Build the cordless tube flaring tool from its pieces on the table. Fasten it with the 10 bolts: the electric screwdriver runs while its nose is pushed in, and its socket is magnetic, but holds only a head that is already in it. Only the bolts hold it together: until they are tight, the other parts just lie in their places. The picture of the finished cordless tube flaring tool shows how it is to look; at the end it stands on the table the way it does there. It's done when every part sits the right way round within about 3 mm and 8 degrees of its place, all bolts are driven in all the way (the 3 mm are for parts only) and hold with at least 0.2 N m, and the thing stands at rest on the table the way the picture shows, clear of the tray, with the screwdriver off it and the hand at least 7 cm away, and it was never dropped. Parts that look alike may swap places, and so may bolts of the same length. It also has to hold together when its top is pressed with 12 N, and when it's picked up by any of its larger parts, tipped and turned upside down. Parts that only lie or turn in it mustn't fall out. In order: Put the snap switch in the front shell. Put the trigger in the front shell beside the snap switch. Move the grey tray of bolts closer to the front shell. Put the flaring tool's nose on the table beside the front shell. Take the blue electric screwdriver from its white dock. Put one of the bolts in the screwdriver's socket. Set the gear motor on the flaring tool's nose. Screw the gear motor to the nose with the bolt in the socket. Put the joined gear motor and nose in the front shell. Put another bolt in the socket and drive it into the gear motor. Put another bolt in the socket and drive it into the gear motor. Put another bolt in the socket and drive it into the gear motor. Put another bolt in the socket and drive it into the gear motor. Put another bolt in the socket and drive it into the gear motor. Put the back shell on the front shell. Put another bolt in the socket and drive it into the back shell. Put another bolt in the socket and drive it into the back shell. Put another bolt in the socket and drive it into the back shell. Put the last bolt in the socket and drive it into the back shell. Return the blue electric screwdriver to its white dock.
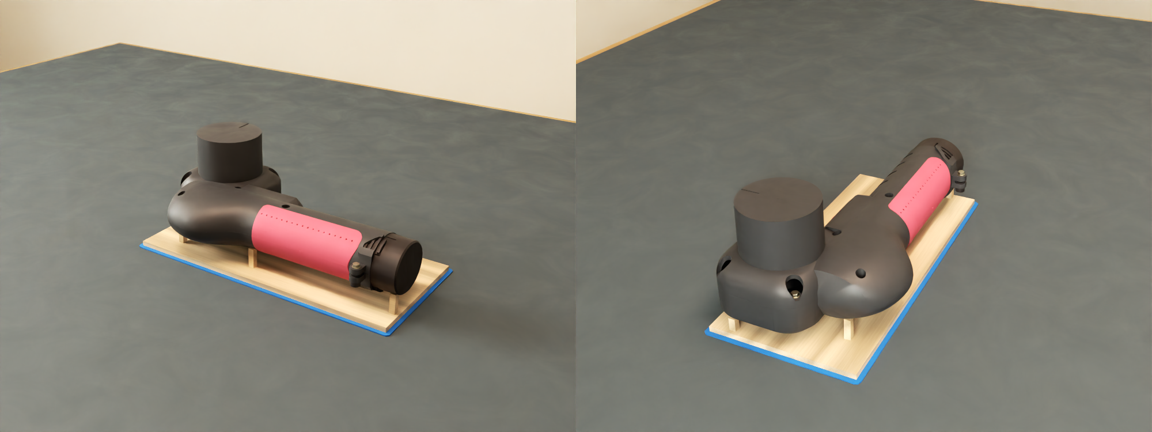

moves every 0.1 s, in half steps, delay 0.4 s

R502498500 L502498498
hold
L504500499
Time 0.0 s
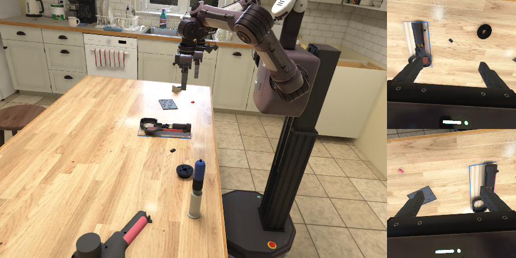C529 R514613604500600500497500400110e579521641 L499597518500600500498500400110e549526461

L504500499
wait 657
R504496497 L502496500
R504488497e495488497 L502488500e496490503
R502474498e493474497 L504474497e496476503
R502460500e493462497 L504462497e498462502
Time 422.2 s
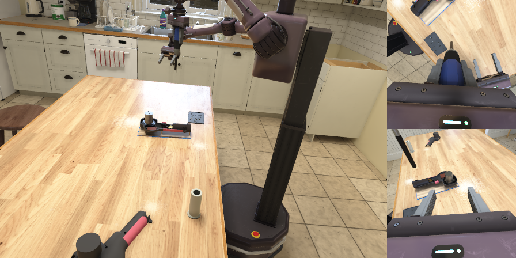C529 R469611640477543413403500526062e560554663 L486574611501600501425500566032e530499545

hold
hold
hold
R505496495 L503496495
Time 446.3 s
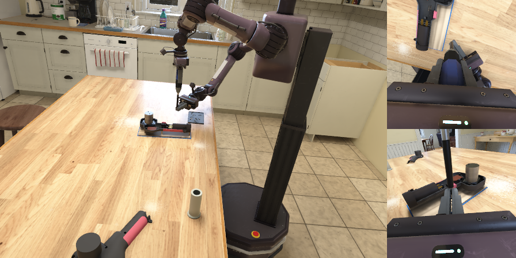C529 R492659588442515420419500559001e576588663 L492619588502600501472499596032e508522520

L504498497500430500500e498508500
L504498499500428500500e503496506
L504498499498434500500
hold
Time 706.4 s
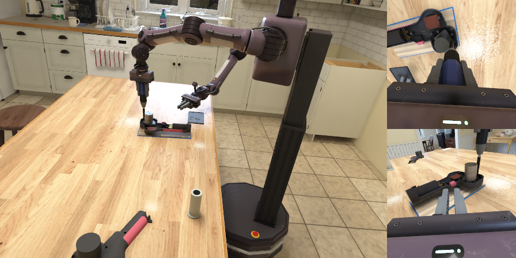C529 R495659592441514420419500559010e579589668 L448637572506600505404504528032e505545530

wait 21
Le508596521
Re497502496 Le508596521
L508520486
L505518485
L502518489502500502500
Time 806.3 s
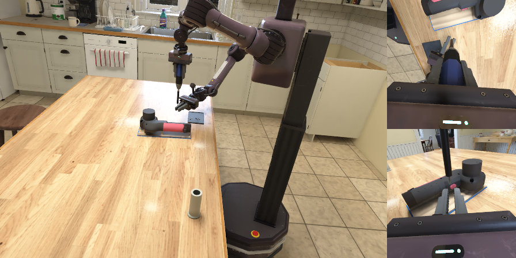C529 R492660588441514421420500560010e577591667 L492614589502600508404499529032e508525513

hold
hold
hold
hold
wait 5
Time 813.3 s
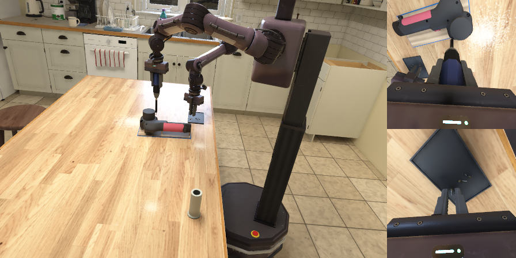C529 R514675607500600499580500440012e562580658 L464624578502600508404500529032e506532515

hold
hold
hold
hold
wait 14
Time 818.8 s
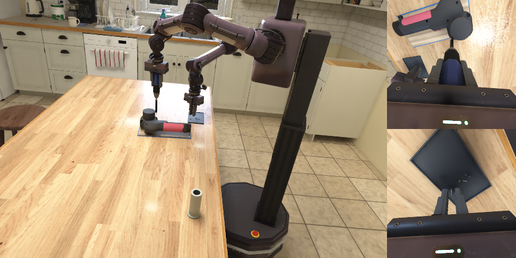C529 R514675607500600499580500440012e562580658 L464624578502600508404500529032e506532515

hold
hold
hold
hold
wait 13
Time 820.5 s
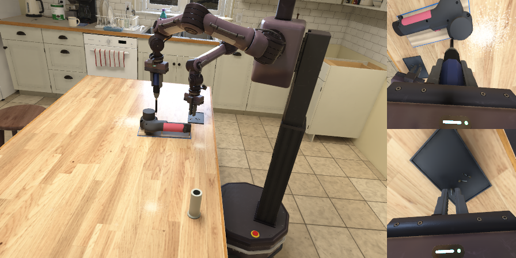C529 R514675607500600499580500440012e562580658 L464624578502600508404500529032e506532515

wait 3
R502500500500500500503 L504498499
R502508500 L502508498
R504518499 L502518498
R502522500 L502518498
R502520500502500500495 L502512500
R504516499 L502504500
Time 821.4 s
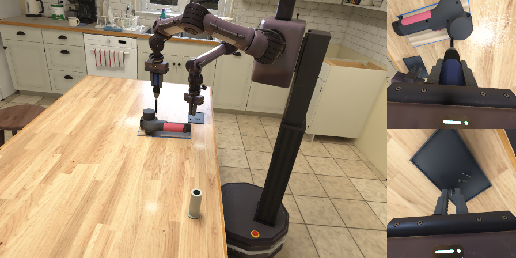C529 R514676607500600499580499440012e562580657 L464625578502600508404500529032e506532515

R502512500 L502498500
R502504502500500502505
R502502502500500502490 L504496497
R504502501500500500490 L506498499
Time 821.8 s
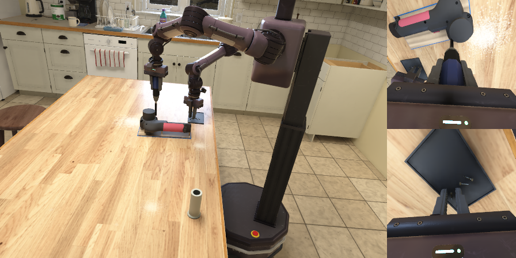C529 R514681607500600500580499441015e562582656 L464629577502600508404500529032e505534515

L508498501
L507498503
L503496506
L501496504
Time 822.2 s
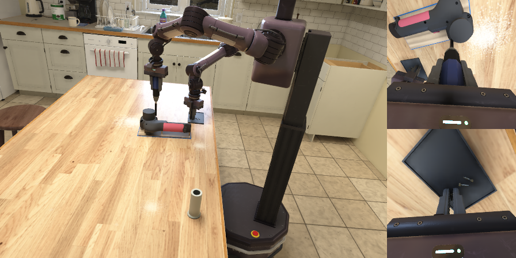C529 R515681606500600500580500441006e562583655 L464629577502600508404500529032e505534515

L498496500
L497496496
R500500502 L501496496
R504492501e494490499 L505496495
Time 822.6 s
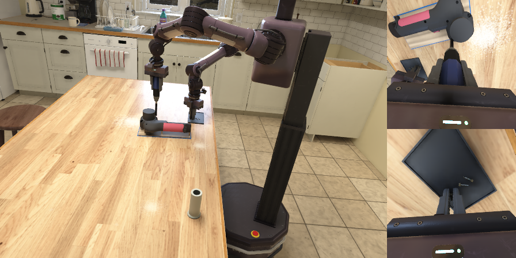C529 R515681606500600500580500441006e562583655 L464629578502600508404500529032e505534515

R506484497 L508496499
R514486487 L508496501
R519494482 L509496503
R516504487 L505496505
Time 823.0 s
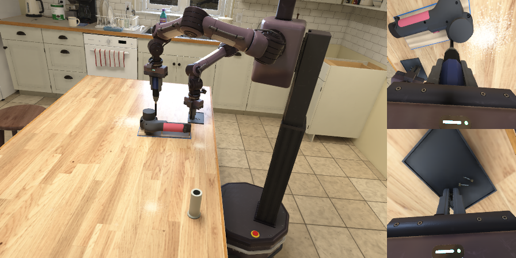C529 R514681606500600500580500441006e562583655 L464629577503600508404500529032e505535515

R507510495500500500514 L501496504
R504508499500500500505 L500496500
R502502500 L499496496
L501496496
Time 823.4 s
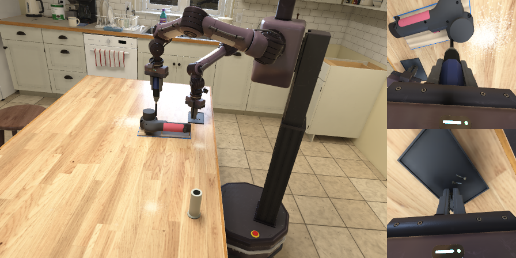C529 R517680604500600500580500441006e562582656 L464629577502600508404500529032e505534515

L503496495
L506498499
L506500501
R497498494
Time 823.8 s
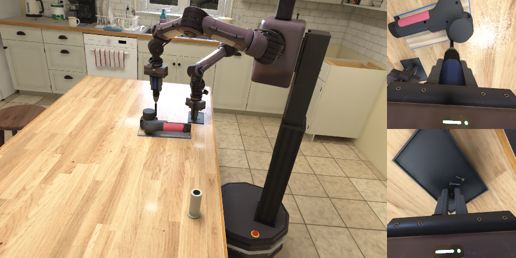C529 R517681603500600500580500441011e562583655 L464629577503600508404500529032e505535515

R492498487
R491500485
R494502487
hold
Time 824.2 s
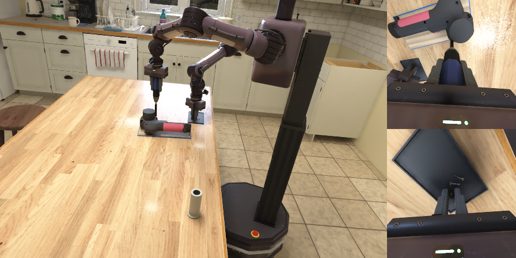C529 R517681603500600500580500441011e562583655 L464630577502600508404500529032e505535515

R501500496498498500489
hold
R502500500500500500500
hold
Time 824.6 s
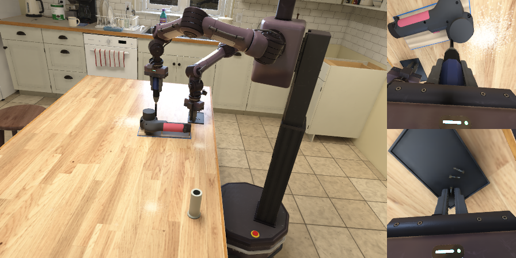C529 R515681601500600500580500441011e560583652 L464630577502600508404500529032e505535515

hold
hold
hold
hold
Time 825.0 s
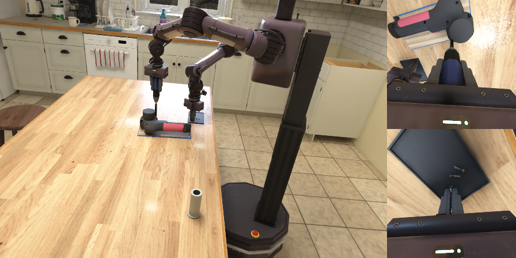C529 R515681600500600500581500441002e560583652 L464630577502600508404500529032e505535515

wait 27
L502500502
L502506502
L504510499
L504510499
L504512499
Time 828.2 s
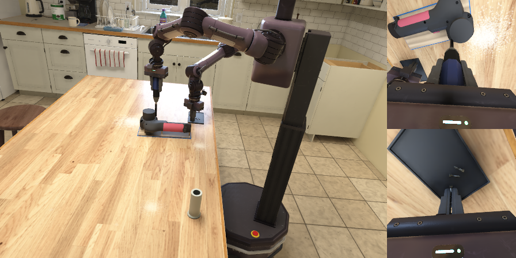C529 R515681600500600500581500441002e560583652 L464630577502600508404500529032e505535515

L504512499
L504512499
L504514499
L504516499
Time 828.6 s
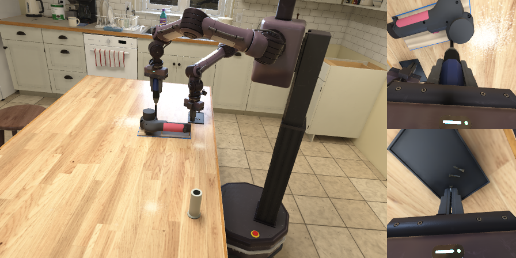C529 R515681600500600500581500441002e560583652 L464632577502600508404500529032e505536515

L504518499
hold
hold
L504518497
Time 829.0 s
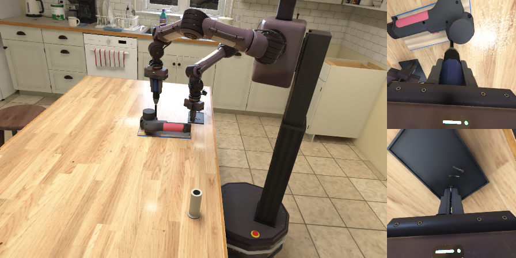C529 R515681600500600500581500441002e560583651 L464632578502600508404500529032e505536516

hold
hold
L504518499
hold
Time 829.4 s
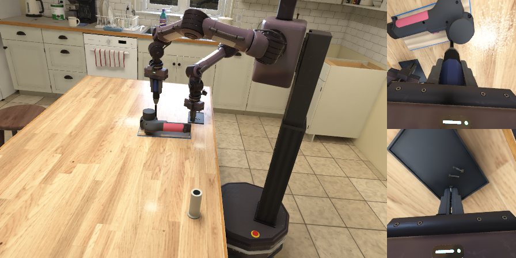C529 R515681600500600500581500441002e560583651 L464633578502600508404500529032e505537517

hold
L504518497
hold
hold
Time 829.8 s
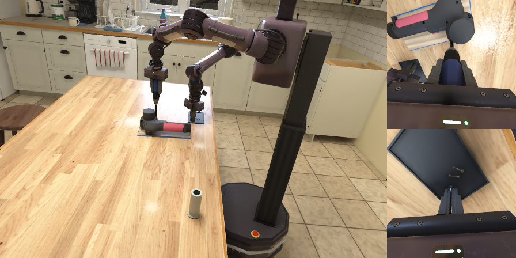C529 R515681600500600500581500441002e560583651 L464633578502600508404500529032e505537517

L506518499
hold
L504518499
hold
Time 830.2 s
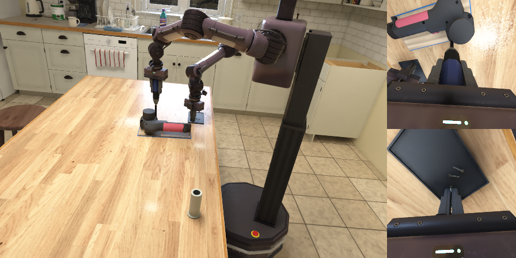C529 R515681600500600500581500441002e560583651 L464633578502600508404500529032e505537517

L504518497
L504520497
hold
hold
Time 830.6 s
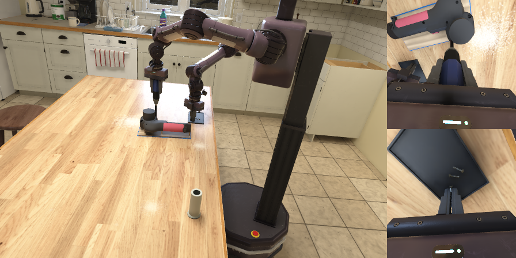C529 R515681600500600500581500441002e560583651 L464633578502600508404500529032e505537517

hold
hold
hold
hold
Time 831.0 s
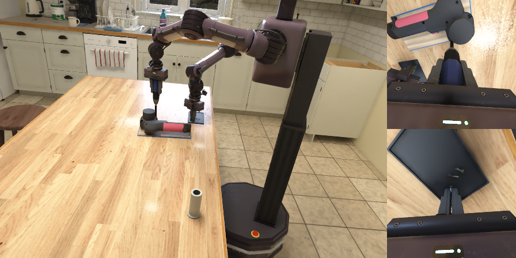C529 R515681600500600500581500441002e560583651 L464633578502600508404500529032e505537517

L506520499
hold
hold
L504518497
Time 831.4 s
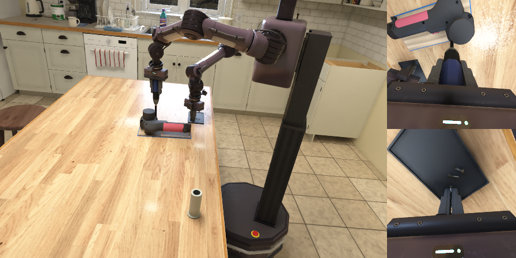C529 R515681600500600500581500441002e560583651 L464633578502600508404500529032e505537517

hold
L504520497
hold
hold
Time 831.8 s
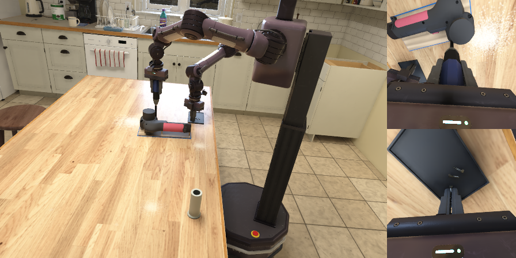C529 R515681600500600500581500441002e560583651 L464633578502600508404500529032e505537517

hold
hold
L504520499
hold
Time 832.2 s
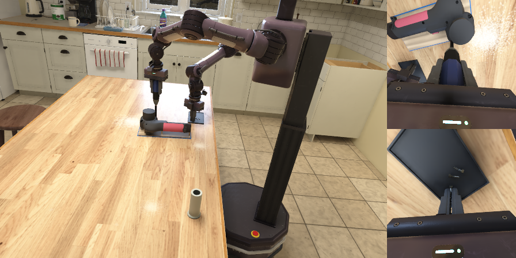C529 R515681600500600500581500441002e560583651 L464634578502600508404500529032e505537517

hold
hold
hold
hold
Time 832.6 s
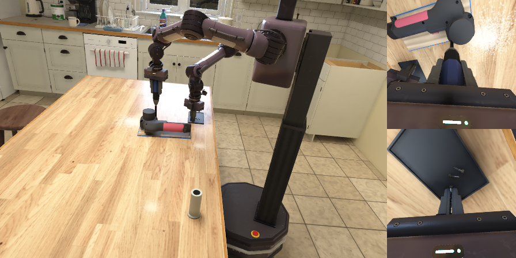C529 R515681600500600500581500441002e560583651 L464634578502600508404500529032e505537517

L504520497
hold
hold
hold
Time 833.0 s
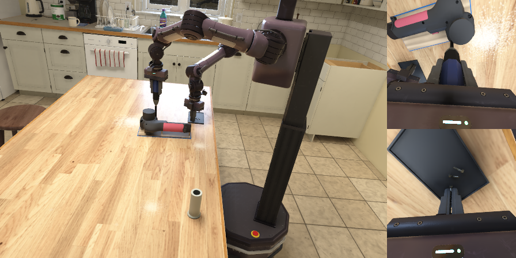C529 R515681600500600500581500441002e560583651 L464634578502600508404500529032e505538517

hold
hold
hold
hold
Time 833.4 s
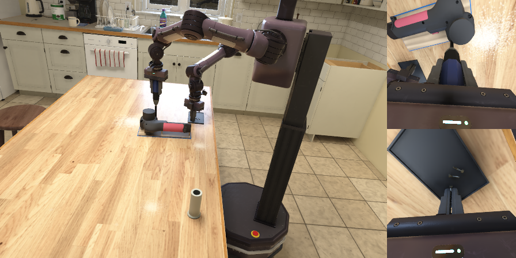C529 R515681600500600500581500441002e560583651 L464634578502600508404500529032e505538517

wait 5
Le491668473
Re500500498
Le497622470
L496518478
hold
hold
L503518491
